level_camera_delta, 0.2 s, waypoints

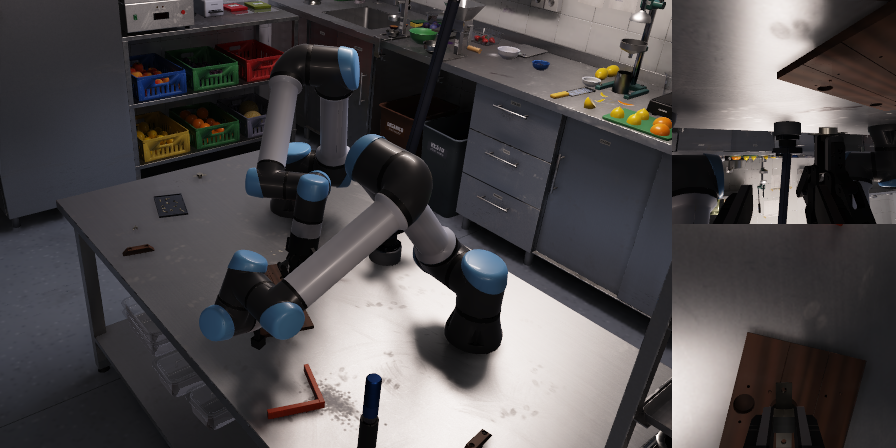R -47 1024 1451, -12 98 -17, -81 -19 -56, 14. L -60 991 1333, 50 36 78, -84 0 54, 44. Camera 1892, 3 50 87, 100 -5 0

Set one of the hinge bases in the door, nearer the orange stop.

R506529523513523488487 L542506470489501510490
